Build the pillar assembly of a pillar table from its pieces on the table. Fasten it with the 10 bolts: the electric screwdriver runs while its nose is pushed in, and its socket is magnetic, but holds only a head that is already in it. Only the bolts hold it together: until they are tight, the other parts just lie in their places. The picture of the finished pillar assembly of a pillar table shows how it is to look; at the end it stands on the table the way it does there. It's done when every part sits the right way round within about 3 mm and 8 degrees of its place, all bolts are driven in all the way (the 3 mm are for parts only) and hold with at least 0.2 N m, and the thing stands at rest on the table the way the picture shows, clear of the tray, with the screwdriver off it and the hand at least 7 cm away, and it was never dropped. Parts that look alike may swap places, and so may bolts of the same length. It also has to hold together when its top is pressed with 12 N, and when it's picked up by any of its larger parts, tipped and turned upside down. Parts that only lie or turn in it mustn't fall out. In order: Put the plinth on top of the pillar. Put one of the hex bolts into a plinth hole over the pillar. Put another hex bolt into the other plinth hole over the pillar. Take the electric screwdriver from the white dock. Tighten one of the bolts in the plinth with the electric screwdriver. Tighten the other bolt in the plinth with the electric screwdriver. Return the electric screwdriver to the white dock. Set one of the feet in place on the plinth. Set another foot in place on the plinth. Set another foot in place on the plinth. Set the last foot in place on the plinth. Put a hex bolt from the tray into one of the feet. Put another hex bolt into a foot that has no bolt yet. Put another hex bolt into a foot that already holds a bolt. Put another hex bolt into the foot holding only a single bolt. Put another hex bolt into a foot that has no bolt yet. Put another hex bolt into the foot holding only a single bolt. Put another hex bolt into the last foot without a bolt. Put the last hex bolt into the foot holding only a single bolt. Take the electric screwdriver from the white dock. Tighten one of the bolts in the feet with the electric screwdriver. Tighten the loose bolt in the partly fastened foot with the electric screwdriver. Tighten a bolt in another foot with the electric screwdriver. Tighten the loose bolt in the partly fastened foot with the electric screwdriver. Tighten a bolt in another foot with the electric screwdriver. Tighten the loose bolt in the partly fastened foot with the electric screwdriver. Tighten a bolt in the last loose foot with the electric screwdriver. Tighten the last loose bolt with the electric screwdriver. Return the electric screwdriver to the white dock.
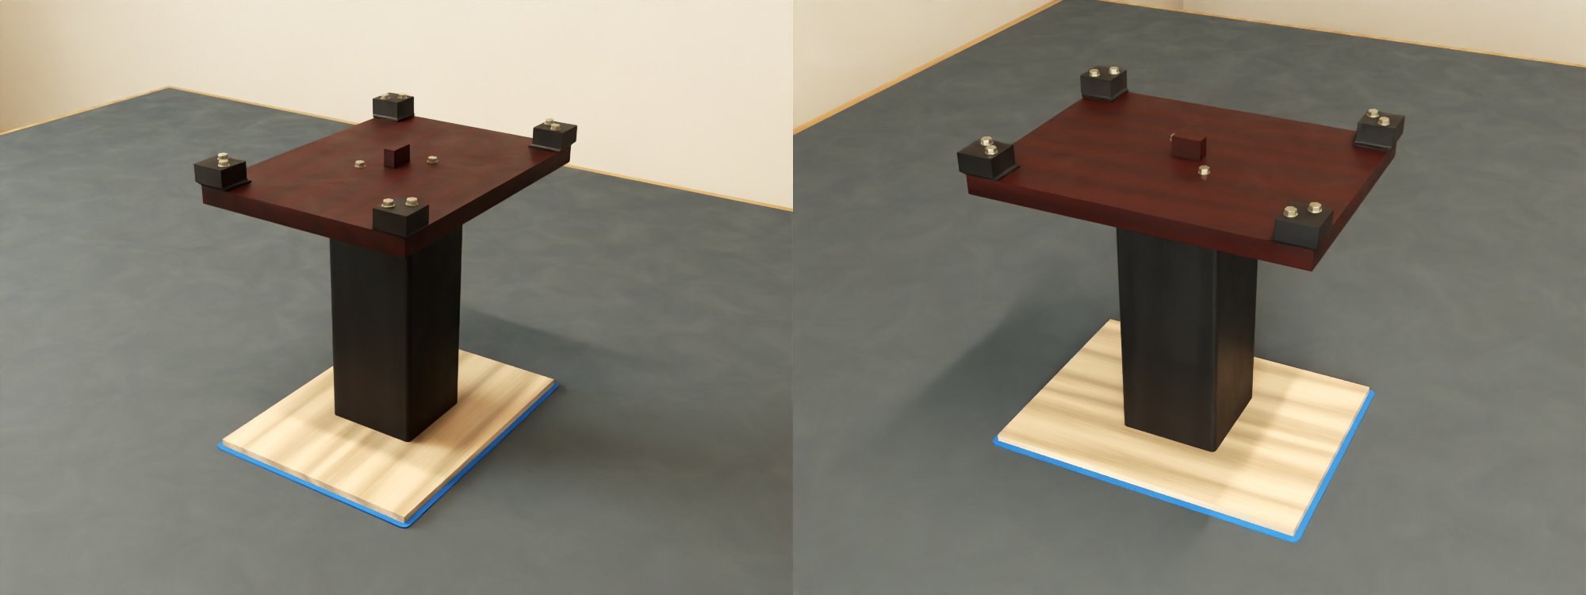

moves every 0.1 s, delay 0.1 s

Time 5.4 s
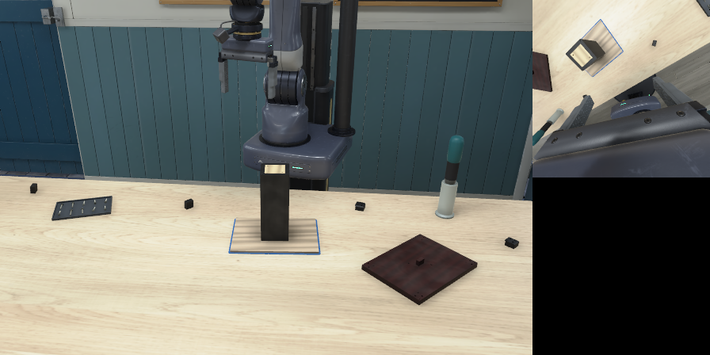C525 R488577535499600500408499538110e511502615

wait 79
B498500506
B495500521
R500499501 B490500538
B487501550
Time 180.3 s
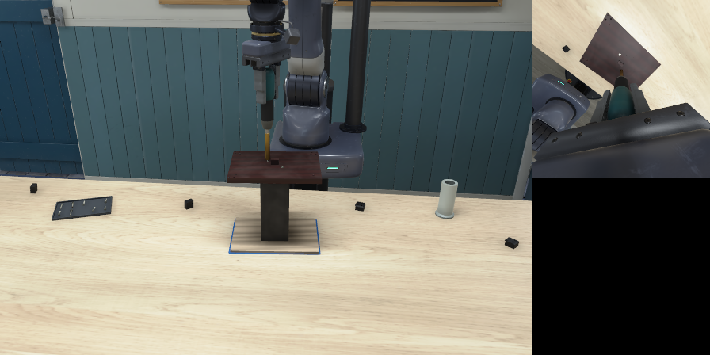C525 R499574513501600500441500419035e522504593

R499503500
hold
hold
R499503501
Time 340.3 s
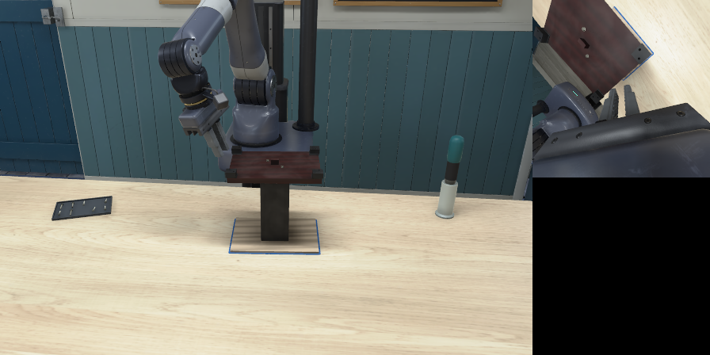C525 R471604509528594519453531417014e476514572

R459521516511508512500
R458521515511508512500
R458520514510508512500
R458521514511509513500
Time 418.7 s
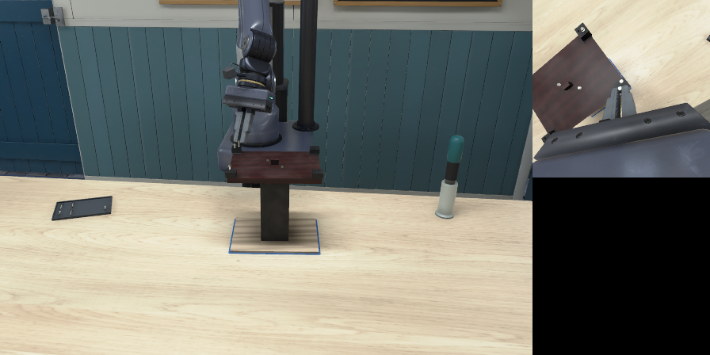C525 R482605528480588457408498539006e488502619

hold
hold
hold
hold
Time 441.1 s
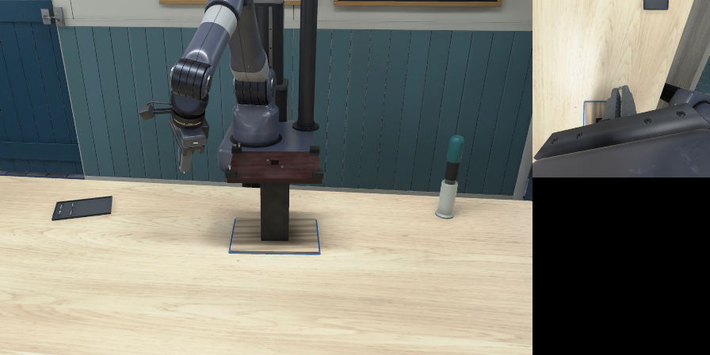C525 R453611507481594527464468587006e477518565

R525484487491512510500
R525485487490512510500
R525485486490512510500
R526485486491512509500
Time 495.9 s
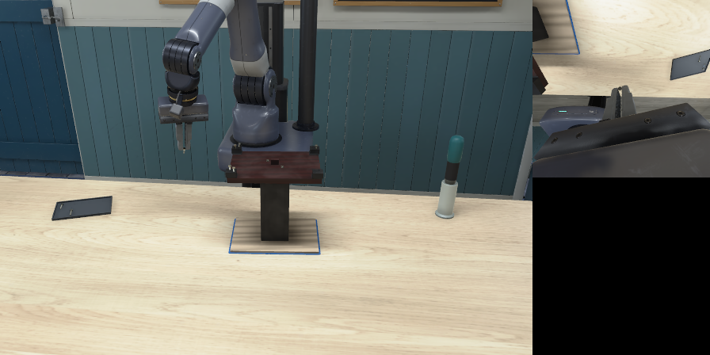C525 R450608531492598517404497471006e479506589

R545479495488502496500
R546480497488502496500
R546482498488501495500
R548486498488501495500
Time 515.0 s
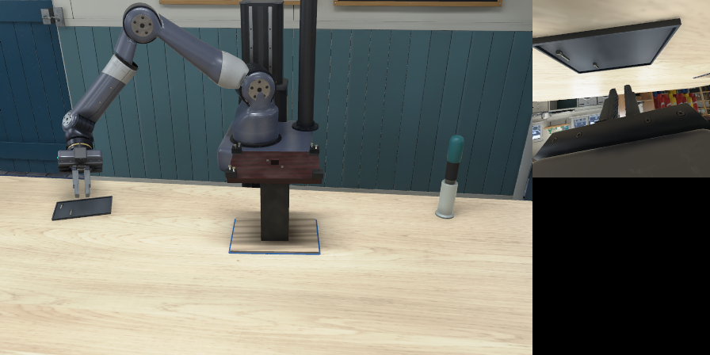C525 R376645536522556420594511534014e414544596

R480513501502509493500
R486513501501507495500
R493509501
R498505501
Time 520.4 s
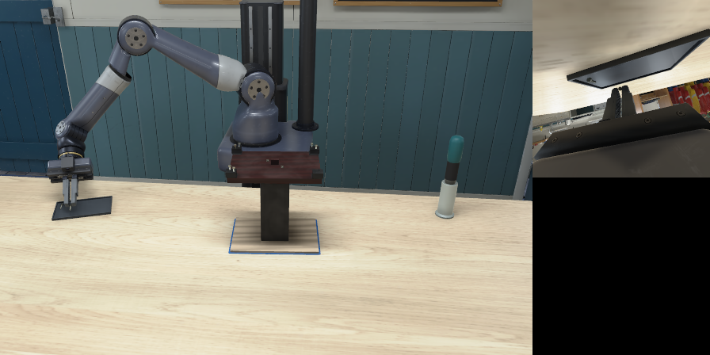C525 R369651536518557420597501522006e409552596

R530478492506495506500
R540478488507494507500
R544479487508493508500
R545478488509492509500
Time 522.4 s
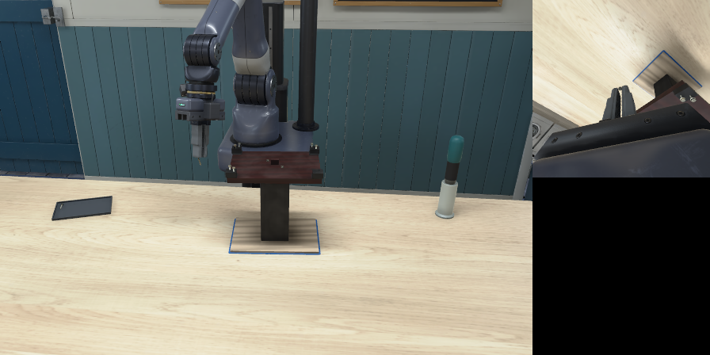C525 R463605509493597476560524576006e482504594

R545487489509493508500
R549489489509493509500
R551492489509492509500
R549494488509492509500
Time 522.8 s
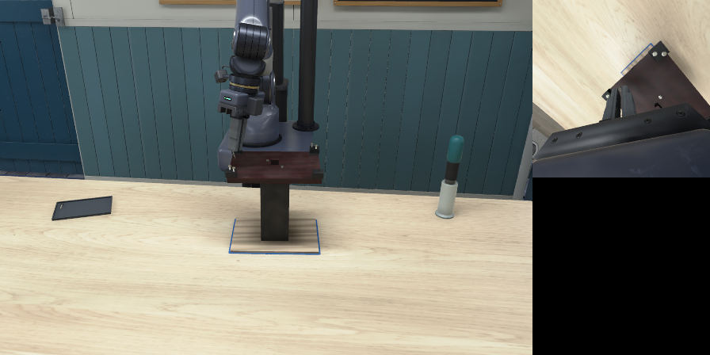C525 R484600504481597488548520586006e489506589

R547496487509492509500
R547497488509492509500
R546498488510492509500
R546498487510492509500
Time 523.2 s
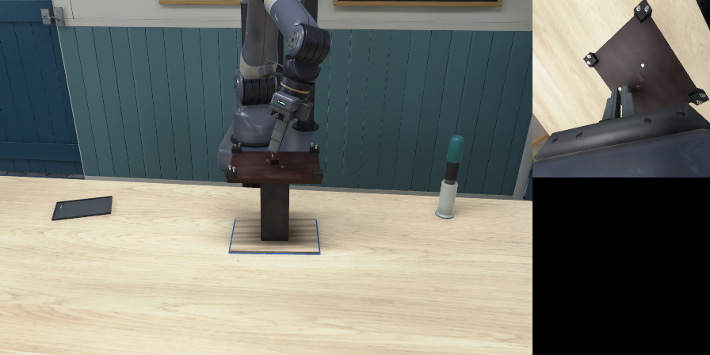C525 R505598498468595498534513593006e499511577

R544500488509492508500
R541502490507493508500
R532504493506495506500
R522506496504496504500
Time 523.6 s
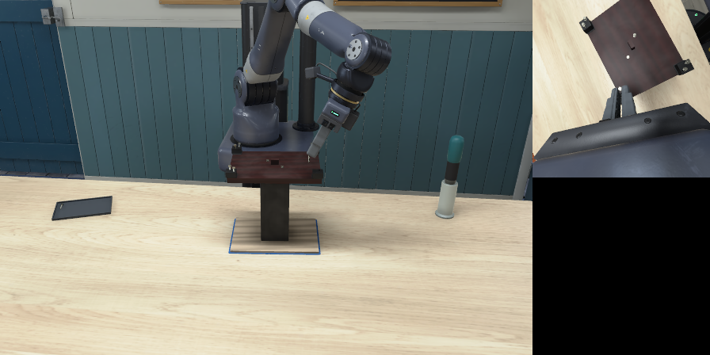C525 R525598493456590506523505597006e513522564

R511506498502497502500
R502505500
R498503501
R498501501
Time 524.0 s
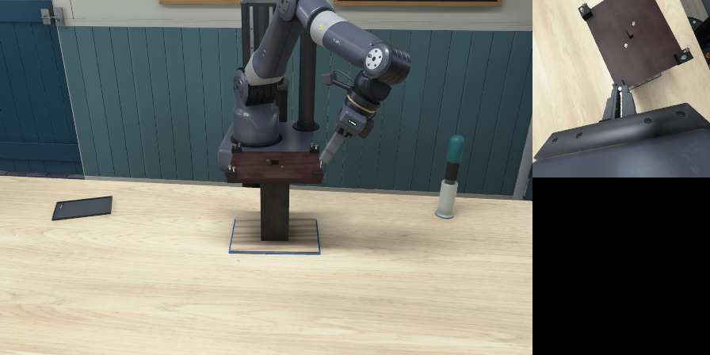C525 R529601492453588507520503598006e518527560

hold
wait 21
R498501502
R497502502
R497501502
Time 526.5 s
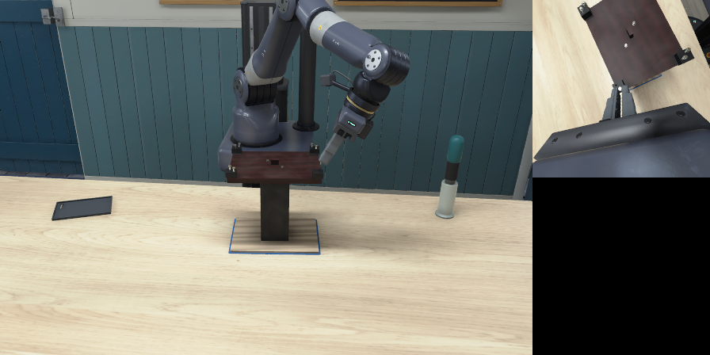C525 R529602492453588507520503598006e518527560

R499501501
R499501501
R499501501
hold
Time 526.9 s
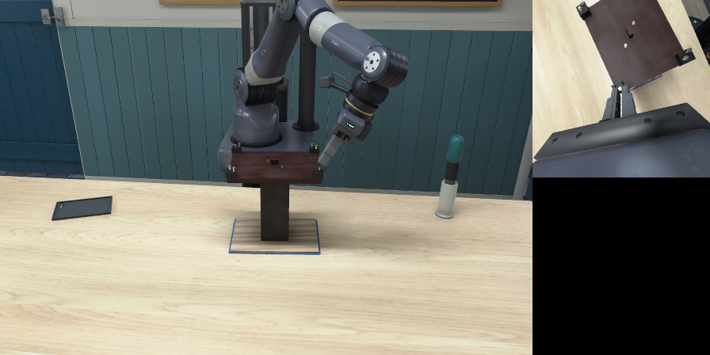C525 R528602492453588507520503598006e518527560

R499500501
hold
R499500501
hold
R499500500
R499501500
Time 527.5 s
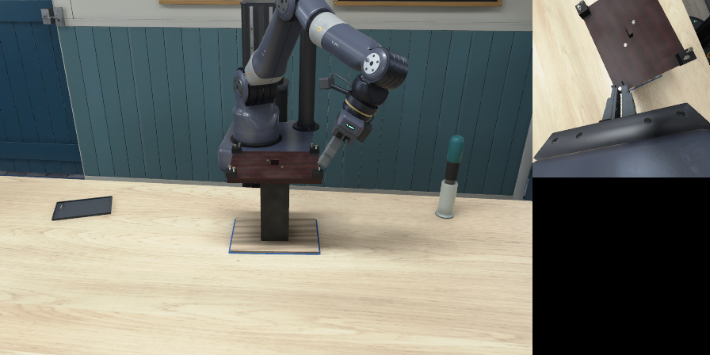C525 R528603492453588507520503598006e518527560

R498502500
R498503501
R498503501
R499503501
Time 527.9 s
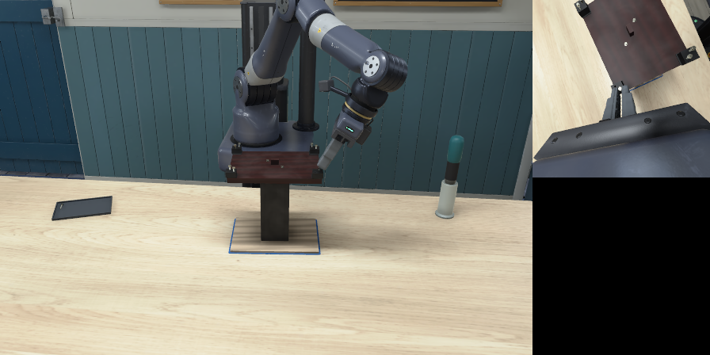C525 R528604492453588507520503598006e518527560

R499502501
hold
hold
hold
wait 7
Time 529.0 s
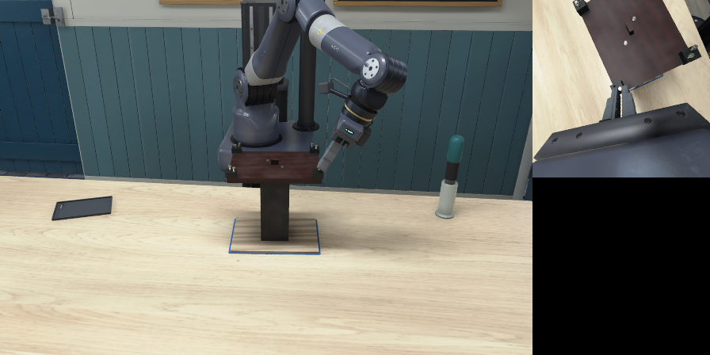C525 R528605492453588507520503598006e518527559

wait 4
R499500501500500500514
R499500501500500500506
hold
hold
hold
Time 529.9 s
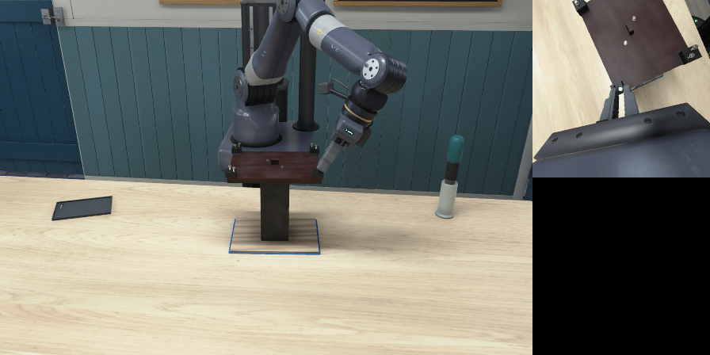C525 R528606492453588507520503598012e518527559

hold
hold
hold
hold
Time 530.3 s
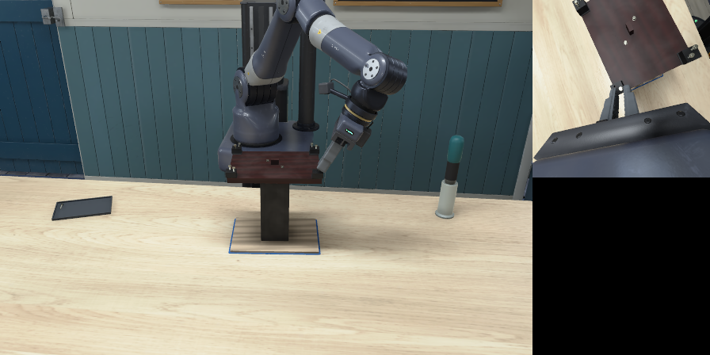C525 R528606492453588507520503598012e518527559

hold
hold
hold
hold
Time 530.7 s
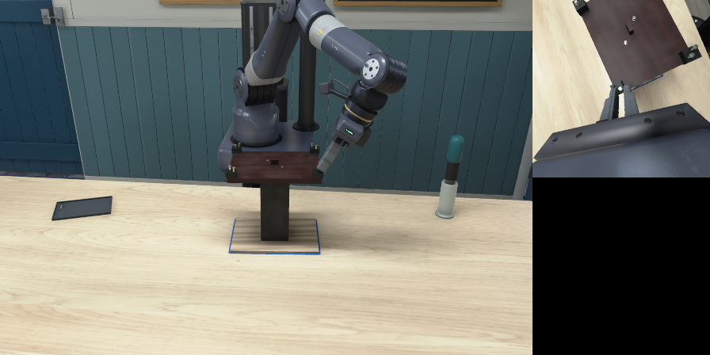C525 R528606492453588507520503598012e518527559

hold
hold
hold
hold
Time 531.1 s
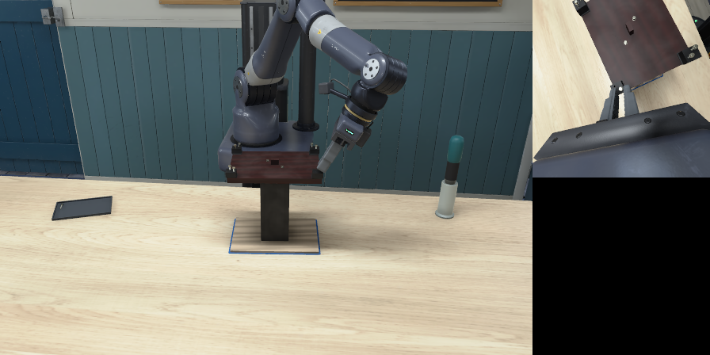C525 R528606492453588507520503598012e518527559

hold
hold
hold
hold
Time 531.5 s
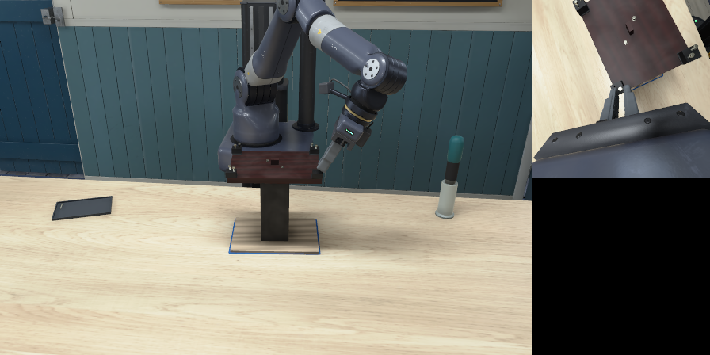C525 R528606492453588507520503598012e518527559

hold
hold
hold
hold
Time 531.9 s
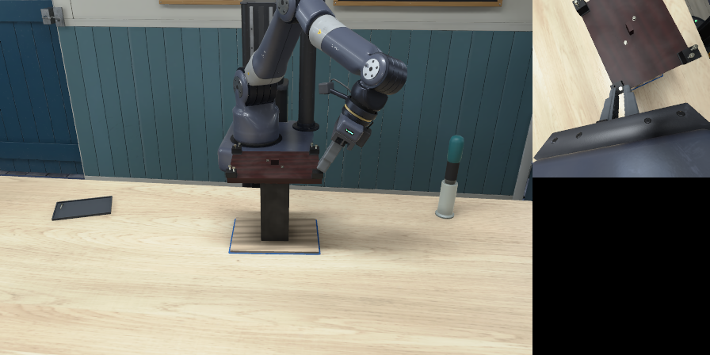C525 R528606492453588507520503598012e518527559

hold
hold
hold
hold
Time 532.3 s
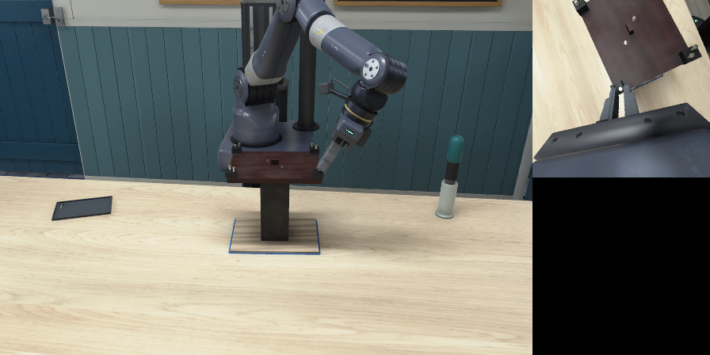C525 R528606492453588507520503598012e518527559

hold
hold
hold
hold
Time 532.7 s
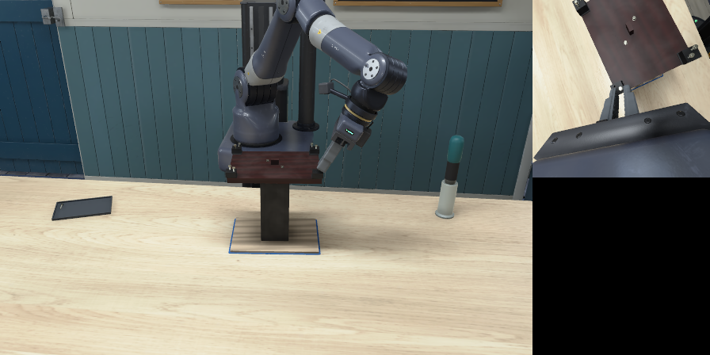C525 R528606492453588507520503598012e518527559

hold
hold
hold
hold
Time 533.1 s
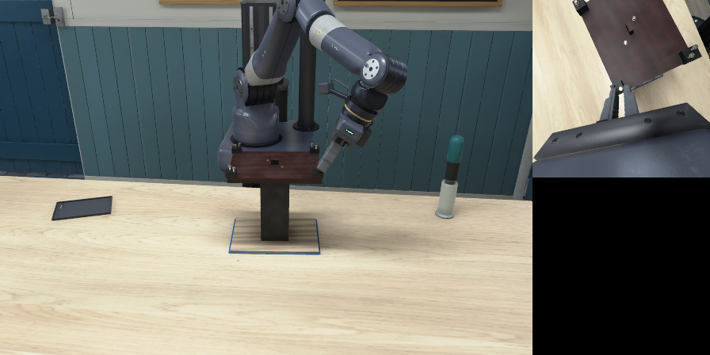C525 R528606492453588507520503598012e518527559

hold
hold
hold
hold
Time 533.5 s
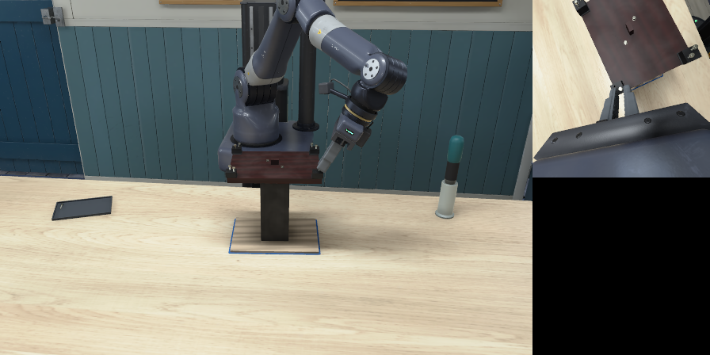C525 R528606492453588507520503598012e518527559

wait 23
R499498501
R500496501
R500494502
R500490502
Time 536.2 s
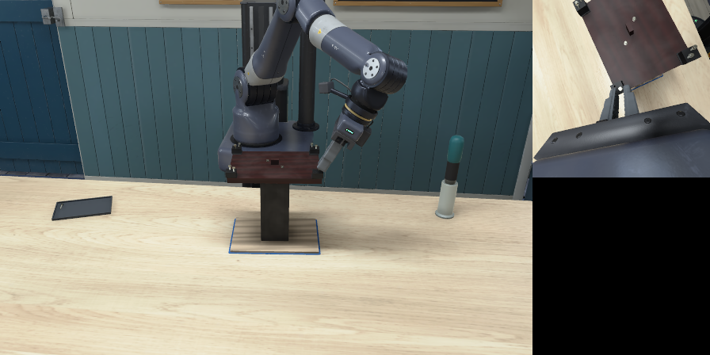C525 R528605492453588507520503598012e518527559

R498486502499501499500
R490486504497503498500
R480488507496504496505
R468493510494506494500
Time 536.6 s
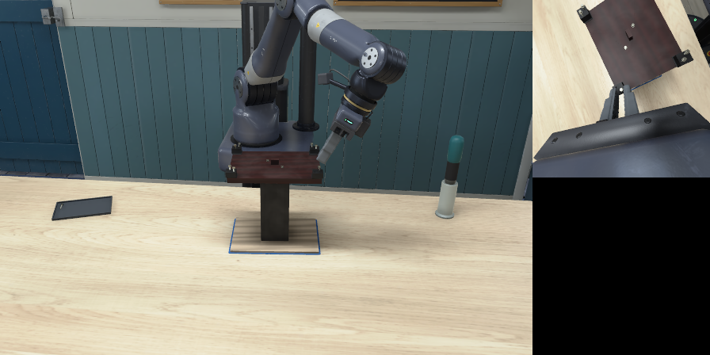C525 R527600493455589506522504598012e516524562

R459499513492508493500
R453502516491509492500
R452503517490509492500
R451503516490509492500
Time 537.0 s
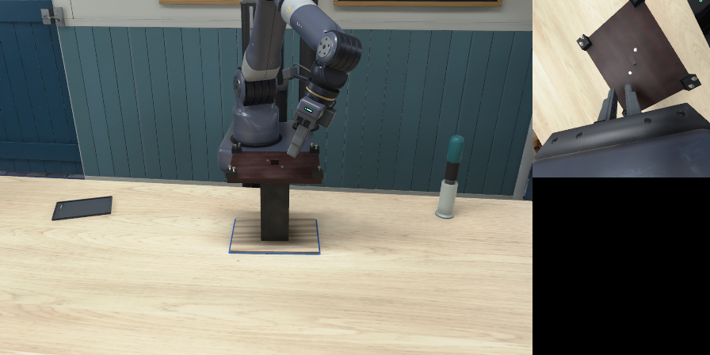C525 R510599498464593501533512594017e504514572

R452504514490508492500
R452505513490508492500
R454505514490509492500
R453507514490509492500
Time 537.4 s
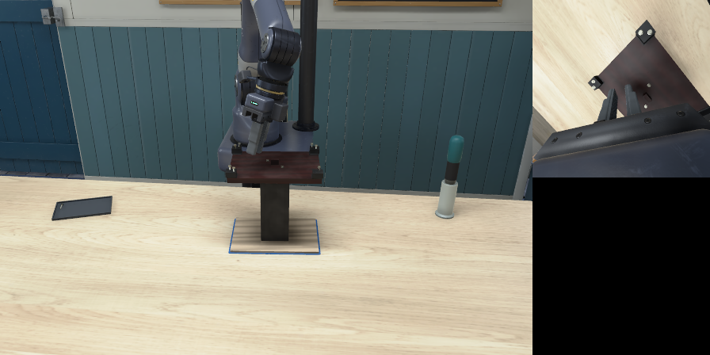C525 R489602504476597490547521586017e493507585

R452508514491509492500
R453511516491509492500
R454513517490508493500
R455514517491508493500
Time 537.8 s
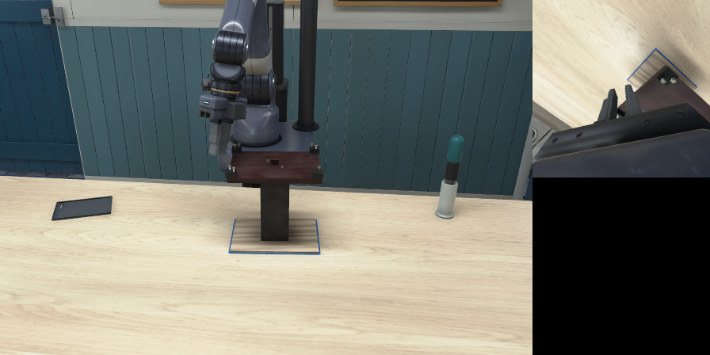C525 R468606511486597479561525575017e486504594

R455514516491508493500
R453515516491508493500
R452516516491508493500
R452518516491509493500
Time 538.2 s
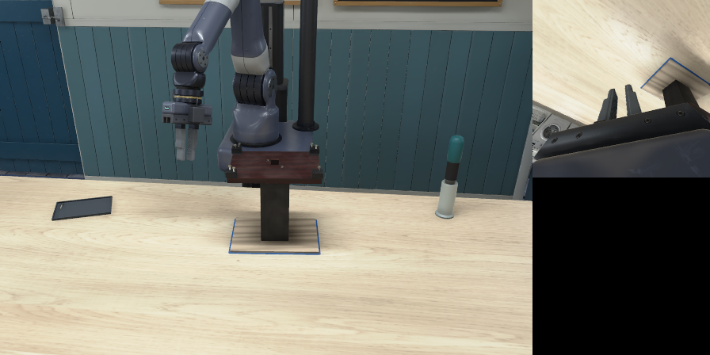C525 R448612518494594466572527564017e480504597

R455520515491509493500
R456519513491508493500
R453518512491508493500
R453517512491508493500
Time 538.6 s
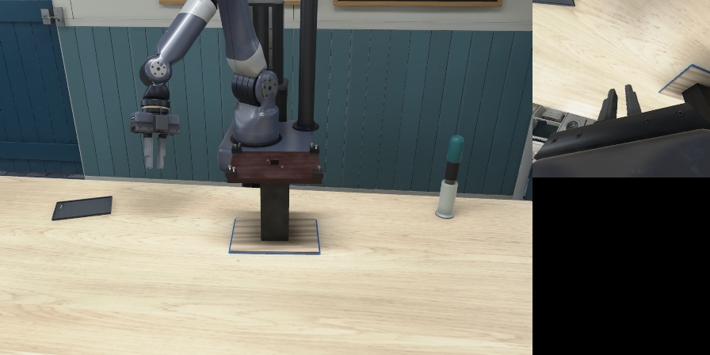C525 R428621525500589454583526550017e467507593

R455518512491508493500
R457517512491508493500
R457516514491508493500
R456516514491508493500
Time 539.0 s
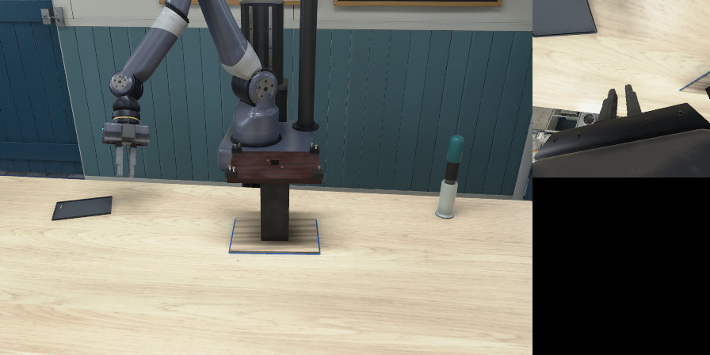C525 R408629530504581442591521536017e449514591

R454518513490509493500
R455518513490509493500
R454518515491508492500
R454517514491508492500
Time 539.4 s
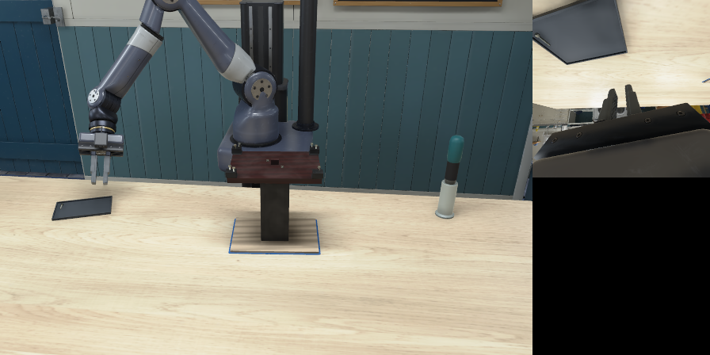C525 R388637536505572430597514521017e431526594

R456517513491509493500
R459517512491508494500
R463517511492507494500
R471517510494506495500
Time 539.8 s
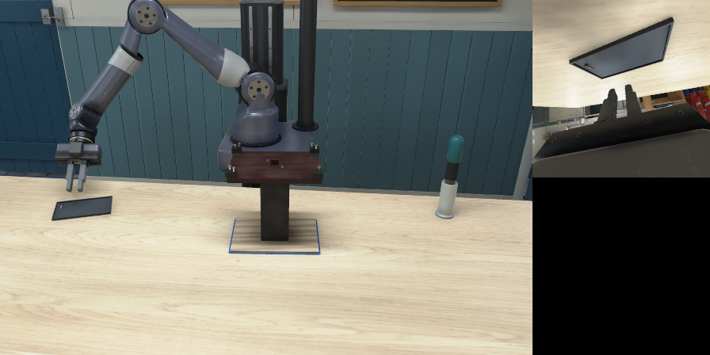C525 R368644542504561421600505508017e416541599

R480514507496504497500
R490510503
R498506500
R501503500
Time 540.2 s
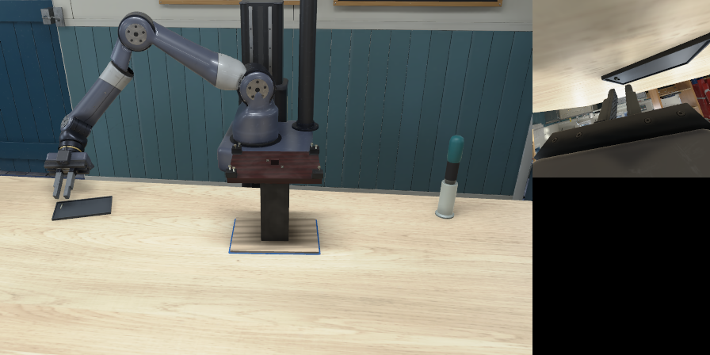C525 R359651545502556417600499502017e409551602

R501500500
hold
hold
hold
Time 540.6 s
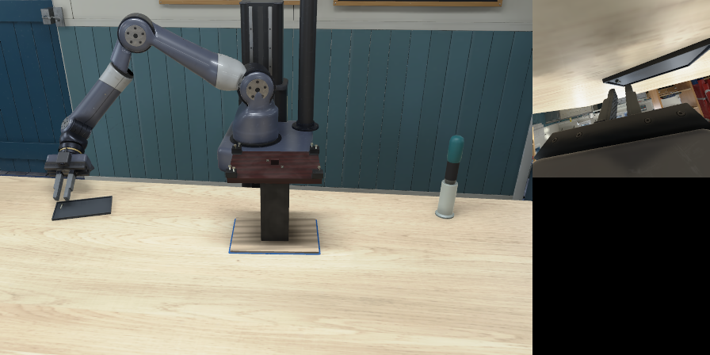C525 R359652545502556417600500502017e408552602

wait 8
R501503500
R502506500
R502506500
R501504500
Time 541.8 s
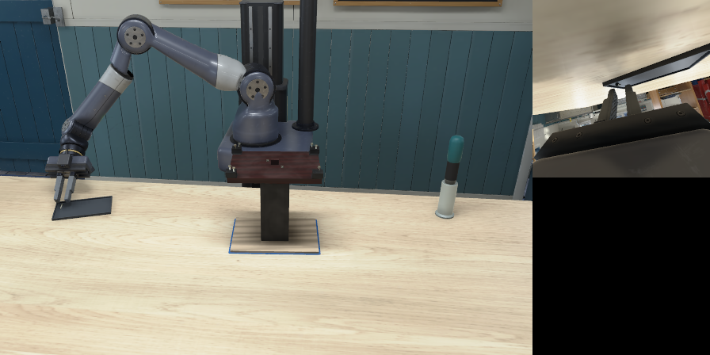C525 R359654545502556417600500502017e408553602

hold
hold
R501500500500500500492
hold
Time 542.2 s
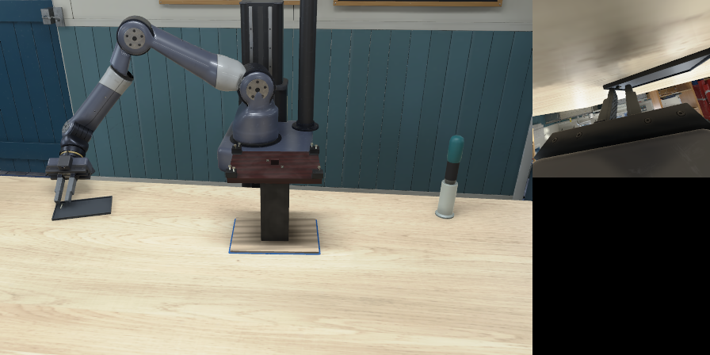C525 R359654545502556417600500502017e407553602

hold
hold
hold
R501500500
R501502499
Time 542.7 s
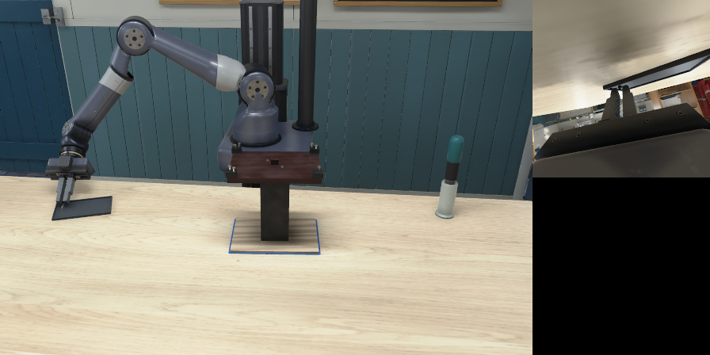C525 R359655545502556417600500502008e407554602

hold
R500501500
R500500500500500500492
hold
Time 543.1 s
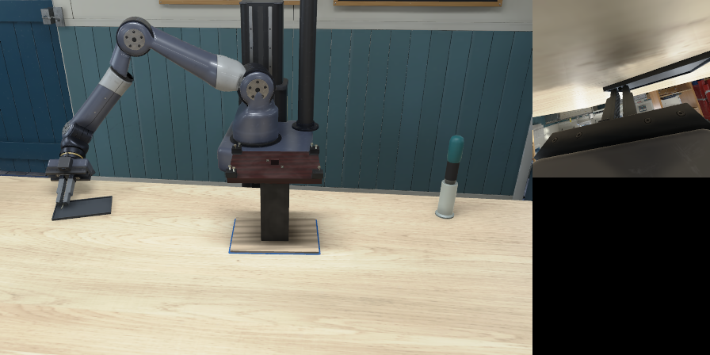C525 R359655545502556417600500502008e407554602

hold
hold
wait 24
R501499500
R502496500
